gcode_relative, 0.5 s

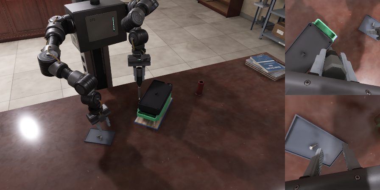R 657 -268 57, 9 17 -98, -9 98 16, 42. L 645 -36 280, 20 -11 -97, -46 -89 1, 29. Base. Camera 1420 -508 922, -65 41 -64, 54 84 0

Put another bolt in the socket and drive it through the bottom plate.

T1 G91 G1 X27.2 Y-33.2 Z-7.5 A-6.7 B4.9 C-27.7 S41.5
T2 G91 G1 X4.2 Y-0.1 Z-4.0 A0.0 B0.0 C0.0 S0.0
